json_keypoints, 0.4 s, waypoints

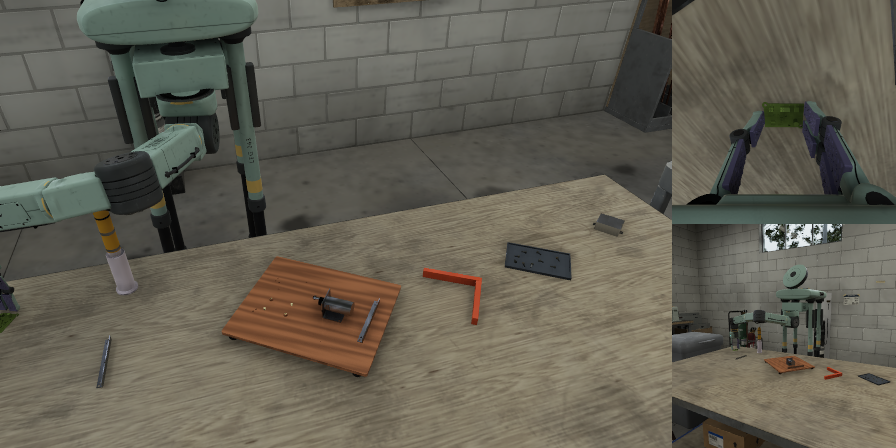R 480 -460 28, 0 0 -100, -91 41 0, 50. Base. Camera 1391 34 779, -78 22 -58, 28 96 -1
{"arm": {"points": [479.7, -460.5, 147.8, 511.6, -474.5, 27.8, 448.0, -445.5, 27.9]}, "base": [0.0, 0.0, 0.000]}

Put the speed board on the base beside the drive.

{"arm": {"points": [477.9, -462.2, 140.2, 510.0, -476.5, 20.3, 446.3, -447.5, 20.2]}, "base": [0.0, 0.1, 0.000]}
